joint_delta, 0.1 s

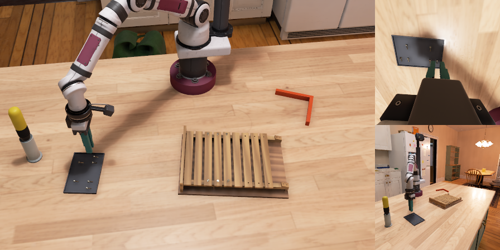R joints 48 51 79 -15 59 35, 324 -361 54, 0 0 -100, -99 16 0, 11. Camera 1131 -171 995, -67 9 -74, 13 99 0

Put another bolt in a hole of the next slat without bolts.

R500500501500496502500
